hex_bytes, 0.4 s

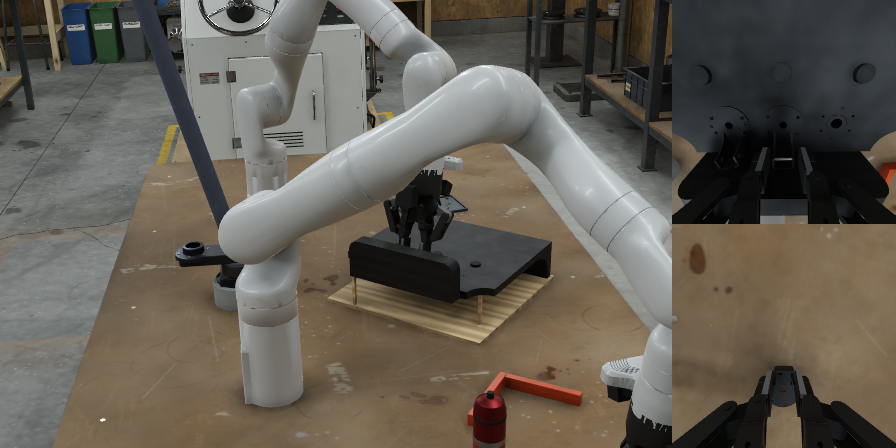R 347 766 941, -5 98 17, 96 0 28, 22. L 112 686 1525, -11 98 -15, 80 0 -59, 32. Camera 814, -2 38 92, 100 4 0

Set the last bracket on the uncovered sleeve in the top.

82A7FF7378057EA7C7FFD81D7E973D80A804819A0A
